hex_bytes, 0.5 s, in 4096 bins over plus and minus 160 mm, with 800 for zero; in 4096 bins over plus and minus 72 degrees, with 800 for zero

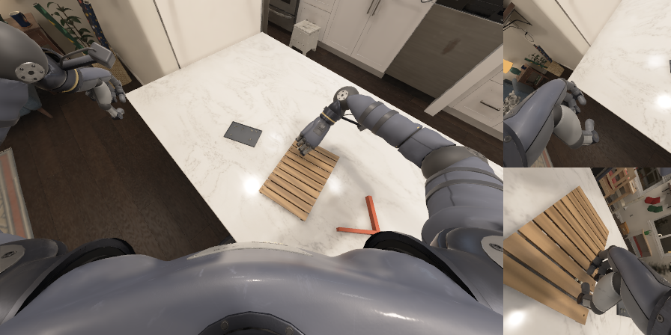R 210 565 383, -22 96 16, -58 0 -82, 7, tips 18 31 107, 18 64 108, 6 43 74, -10 40 66, -21 39 60. L -341 323 347, 0 100 0, 23 0 -97, 18, tips 17 -24 106, 17 -70 108, 6 -44 74, -10 -40 66, -22 -39 59. Base. Camera 596, 0 89 47, 100 0 0

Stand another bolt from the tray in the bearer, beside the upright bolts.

63183180485F86297BFE880683E7DF8167B07E18048027DC8008077DF8068007DF800800800800800800D0D800800800800800800800800800800800800800800800800800800
